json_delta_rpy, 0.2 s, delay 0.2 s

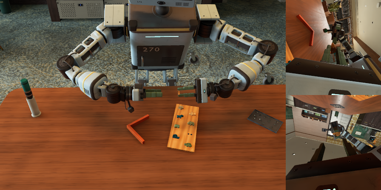R 469 -31 193, 0 100 0, -89 0 -45, 58. L 454 70 185, -1 -100 -9, -47 -8 88, 18. Base. Camera 1353 -120 893, -78 1 -63, 2 100 0

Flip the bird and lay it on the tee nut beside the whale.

{"left": {"position": {"x": 1.6, "y": -17.9, "z": 1.9}, "rotation": {"roll": -0.5, "pitch": -0.3, "yaw": -0.1}, "grip": 0.11}}
